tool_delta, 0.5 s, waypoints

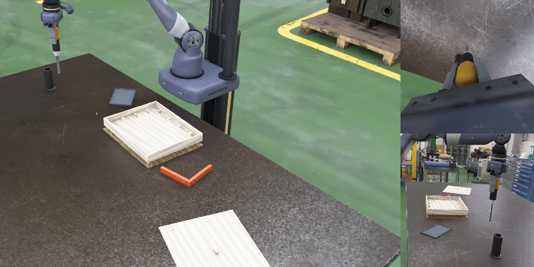R -553 788 1914, 0 100 0, -7 0 -100, 36. Base. Camera 1062, 3 54 84, 100 -5 0

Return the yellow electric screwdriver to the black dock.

R502501499500499499464 B500473500
